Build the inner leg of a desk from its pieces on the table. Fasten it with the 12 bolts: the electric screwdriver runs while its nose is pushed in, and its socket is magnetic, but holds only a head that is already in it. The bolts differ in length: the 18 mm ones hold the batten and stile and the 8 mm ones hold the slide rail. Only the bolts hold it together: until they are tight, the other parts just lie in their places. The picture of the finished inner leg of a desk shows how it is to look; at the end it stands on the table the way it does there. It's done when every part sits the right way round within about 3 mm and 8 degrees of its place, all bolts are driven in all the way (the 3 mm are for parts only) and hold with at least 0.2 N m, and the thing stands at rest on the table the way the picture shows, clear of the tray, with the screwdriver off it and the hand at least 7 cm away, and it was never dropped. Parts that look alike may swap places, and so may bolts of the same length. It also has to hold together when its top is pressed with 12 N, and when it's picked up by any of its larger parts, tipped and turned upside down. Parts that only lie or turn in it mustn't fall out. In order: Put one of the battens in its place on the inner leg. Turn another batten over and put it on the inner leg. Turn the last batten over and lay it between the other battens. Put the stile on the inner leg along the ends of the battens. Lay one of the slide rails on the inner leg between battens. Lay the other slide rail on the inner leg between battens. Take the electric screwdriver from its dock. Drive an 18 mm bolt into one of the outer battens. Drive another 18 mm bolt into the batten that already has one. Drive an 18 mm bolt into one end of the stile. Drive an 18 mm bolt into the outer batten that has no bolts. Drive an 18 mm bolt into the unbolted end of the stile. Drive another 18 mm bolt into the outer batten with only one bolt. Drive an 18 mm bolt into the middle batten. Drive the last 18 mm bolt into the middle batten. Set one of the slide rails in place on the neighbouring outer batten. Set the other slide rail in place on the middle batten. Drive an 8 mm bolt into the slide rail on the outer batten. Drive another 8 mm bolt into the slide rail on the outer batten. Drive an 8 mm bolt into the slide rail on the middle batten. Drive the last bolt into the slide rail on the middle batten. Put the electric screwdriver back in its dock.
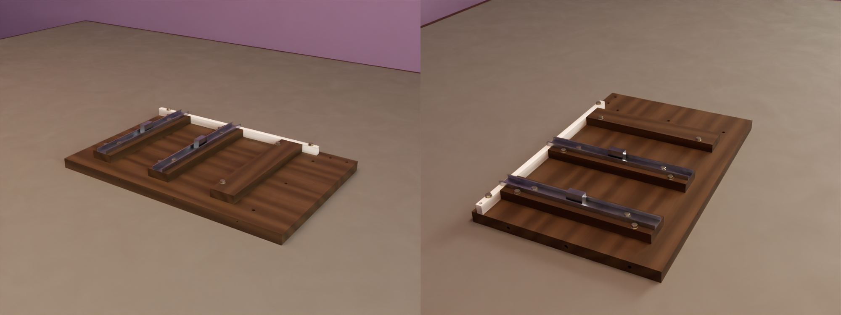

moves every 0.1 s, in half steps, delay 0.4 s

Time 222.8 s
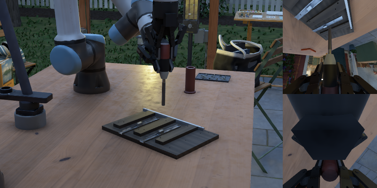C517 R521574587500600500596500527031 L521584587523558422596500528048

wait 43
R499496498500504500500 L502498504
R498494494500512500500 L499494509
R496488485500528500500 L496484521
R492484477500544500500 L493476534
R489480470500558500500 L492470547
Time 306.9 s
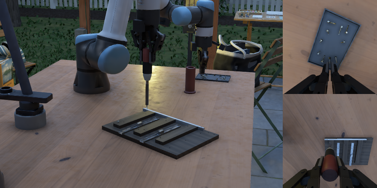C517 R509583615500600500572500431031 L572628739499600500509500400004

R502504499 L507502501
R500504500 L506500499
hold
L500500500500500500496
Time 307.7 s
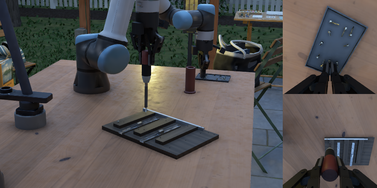C517 R508585614500600500572500431031 L573632739499600500512500401002

L500500500
hold
hold
hold
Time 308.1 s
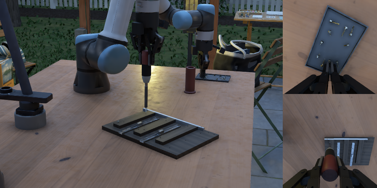C517 R508585614500600500572500431031 L573632739499600500512500401003

hold
hold
hold
hold
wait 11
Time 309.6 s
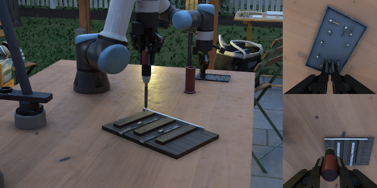C517 R508585614500600500572500431031 L573632739499600500512500401005

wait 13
L500500500500500500495
R500502500
R500504500
R500508500
R500512500
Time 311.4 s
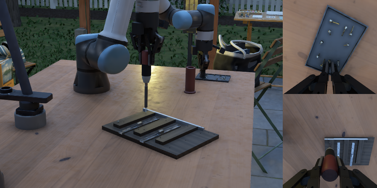C517 R508585614500600500572500431031 L573632739499600500512500401005

R500514500
R500512500
R498510501 L500498500
R500514500 L500496500
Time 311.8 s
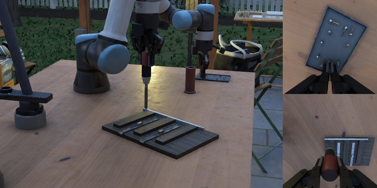C517 R508586614500600500572500431031 L573632739499600500512500401002

R500512500 L500484500
L499472498
L499456492500504500500
L497448484499508503500
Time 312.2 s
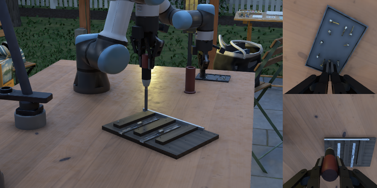C517 R508588614500600500572500431031 L573632739499600500512500401002

R500510500 L496446465497518503500
L489454439495532504500
L485460419494542507500
R499510498 L484462411492548508500
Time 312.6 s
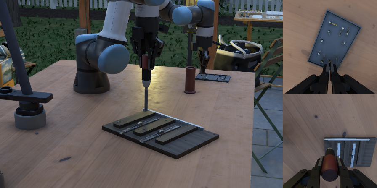C517 R508589614500600500572500431031 L572626738500600500511500401002

L482464408490550507500
L482464403490550507500
R500510500 L484464402490548507500
L486462402489550505500
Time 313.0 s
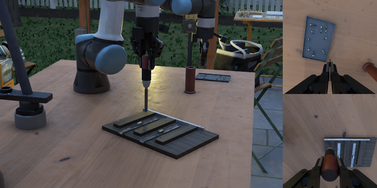C517 R508589614500600500572500431031 L571615726497600498489498401002

L486464406486548504500
L486462406486548504500
R499510498 L482462403486550504500
L483462400486550504500
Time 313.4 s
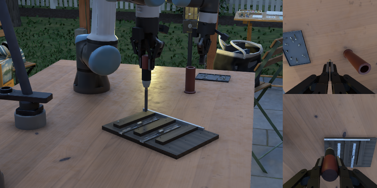C517 R508589614500600500572500431031 L567607705491599495454491412002

L485464400485550504500
R500510500 L486466402484548503500
L486478402484546503500
L486494406483546501500
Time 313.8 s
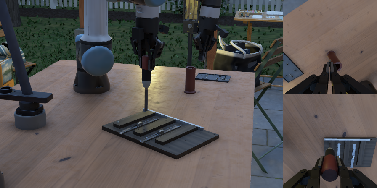C517 R508589614500600500572500431031 L564599685486599491426483435002

L485510404481546502500
L485522400481546502500
L485528400482544499500
L485526398481544497500
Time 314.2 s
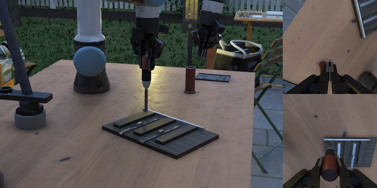C517 R508589614500600500572500431031 L560592663480597487408477468002

L485526398480544498500
R500510500 L483530399480544498500
L483532399480542498500
L485530400479542496500
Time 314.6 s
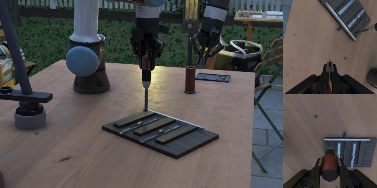C517 R508589614500600500572500431031 L557596642474595483403475504002

L485528400477542497500
L481524399477542497500
R500510500 L482524401476542495500
L482526403476540495500
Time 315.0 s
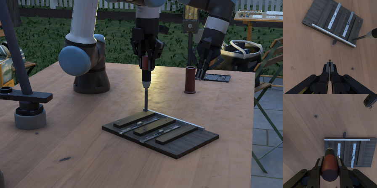C517 R508590614500600500572500431031 L553601620469593480410479539002

R499510498 L482534418481532497500
L484538437486522497500
L485544459490514498500
R500510500 L489544479
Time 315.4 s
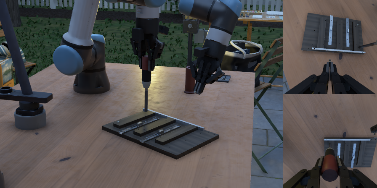C517 R508590614500600500572500431031 L550607599465590476427490568002

L488544488497500499500
L487542490
L491536493
R498510501 L496526495
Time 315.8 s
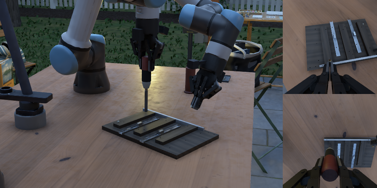C517 R508590614500600500572500431031 L546614585462589474442498581002

L499518498
R499510498 L500514500
L500510500
hold
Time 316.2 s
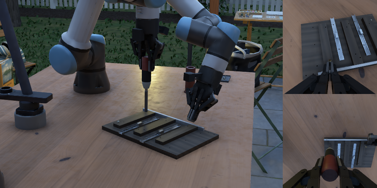C517 R508590614500600500572500431031 L544623582462588473442499581002

L500508500
hold
hold
R500508500
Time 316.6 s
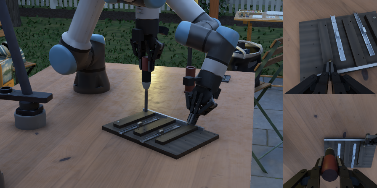C517 R508590614500600500572500431031 L543626582462588473442500581001

R500502500
R499496498
R499494498
hold
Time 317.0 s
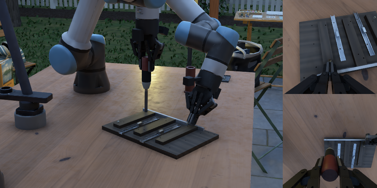C517 R508590614500600500572500431031 L543626582462588473442500581001

hold
hold
hold
hold
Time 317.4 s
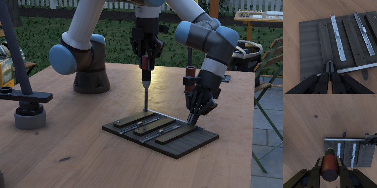C517 R508589614500600500572500431031 L543626582462588473442500581001

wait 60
R500498500
hold
R500496500
R500486500
R500474500
R500458496
R502448490
R503438477 L500504500
R507434465 L500500500
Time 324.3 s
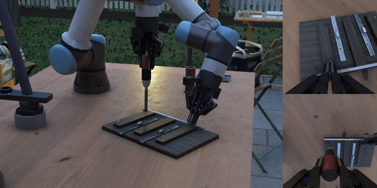C517 R508588614500600500572500431031 L543626582462588473442500581001

R509434455 L501490502
R514440452 L503474503
R528450473 L507460510497500503500
R540462498 L508456523494500511500
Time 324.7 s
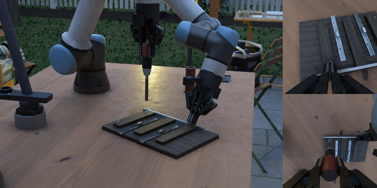C517 R509576610500600500572500431031 L543626582462588473442500581002

R555478522 L506460545484500524500
R566484537 L503470568476502536500
R570490546 L500480587468502546500
R566488548 L499488594463500555500
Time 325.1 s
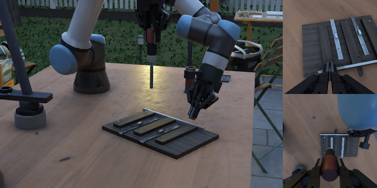C517 R513564603500600501572500431031 L544620584461587472441500581002

R568490547 L503492599459500561500
R568492543 L506492600461502560500
R557500537 L505490587464502553500
R546506532 L504492575469502544500
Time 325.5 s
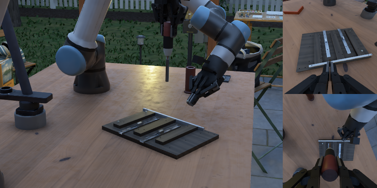C517 R527561611500600500572500431031 L544614599440567457442500581002

R528514520 L503496547480502530500
R515520511 L502500525488502518500
R506516504 L499500509
R500510500
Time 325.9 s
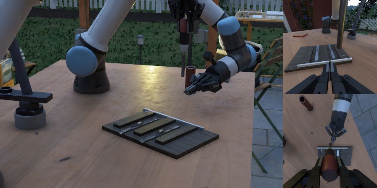C517 R540560620499600500572500431031 L545612619422525443441500581002

R500502500 L500500500
R500498500
hold
hold
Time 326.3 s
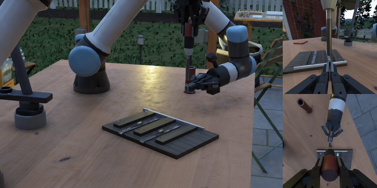C517 R544564622500600500572500431031 L545611624419512442442500581002

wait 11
R500500500
R498504501
R498508501
R498512501
R498514501
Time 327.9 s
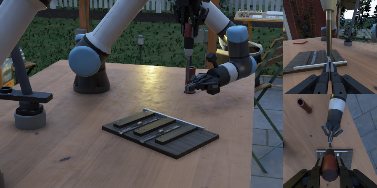C517 R543564622500600500572500431031 L545611624419512442442500581002

R499512503
R499510503
R500512500
R500516500
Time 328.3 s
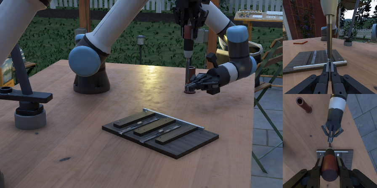C517 R543566622500600500572500431031 L545611624419512442442500581002

R500514500 L500496500
R500512500
hold
hold
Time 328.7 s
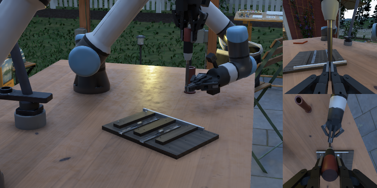C517 R543568623500600500572500431031 L545612624419513442442500581002

R500504500
R500502500
R499496498
R499496498
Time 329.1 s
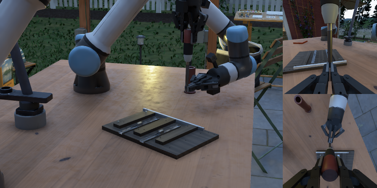C517 R543569623500600500572500431031 L545611624419513442442500581002

hold
hold
hold
hold
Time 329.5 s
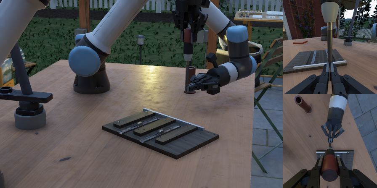C517 R543568623500600500572500431031 L545611624419512442442500581001

hold
L500500500500500500514
L500500500500500500505
hold
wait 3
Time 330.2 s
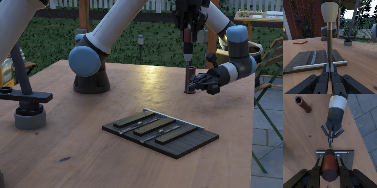C517 R543568622500600500572500431031 L545611624419512442442500581013

R500496500
R500492500
R500488500
R500484500
R500482500
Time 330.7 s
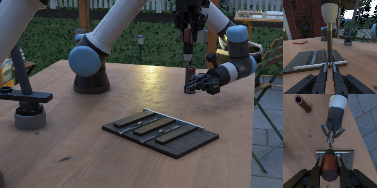C517 R543568622500600500572500431031 L545611624419512442442500581011

R500484500
R502488499
hold
hold
